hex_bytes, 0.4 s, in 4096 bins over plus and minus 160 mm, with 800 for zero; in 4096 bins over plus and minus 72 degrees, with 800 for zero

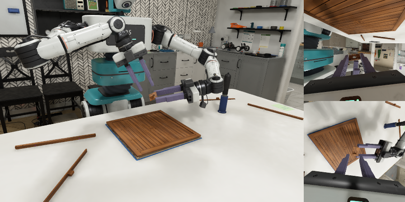R -17 242 828, 46 89 2, 89 -46 1, 42. L 35 294 846, -97 21 -7, 11 20 -97, 47. Base. Camera 457, 1 35 94, 100 -3 0

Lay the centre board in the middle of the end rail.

802800832800800800B8F800800800800800800B57800800800
